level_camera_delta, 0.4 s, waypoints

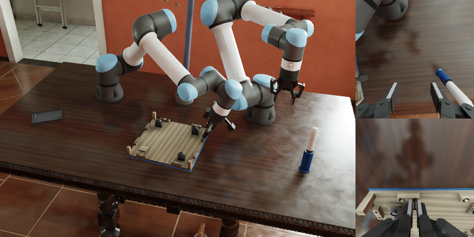R 138 1015 1381, -35 93 13, -34 0 -94, 6. L 448 799 1325, 0 100 0, 94 0 -33, 56. Camera 1075, 0 56 83, 100 -1 0

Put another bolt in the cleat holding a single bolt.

R500511500500500500494 L500500500
